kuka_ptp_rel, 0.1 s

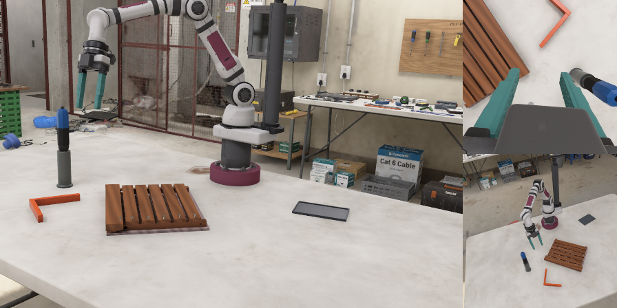R joints 35 26 80 -6 77 -72, 425 -226 264, 28 10 -96, 18 -98 -5, 52. Camera 1323 849 468, -81 -53 -24, -56 83 5

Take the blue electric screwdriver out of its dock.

PTP_REL {A1 1.42, A2 1.68, A3 -3.83, A4 -2.25, A5 1.77, A6 3.79}
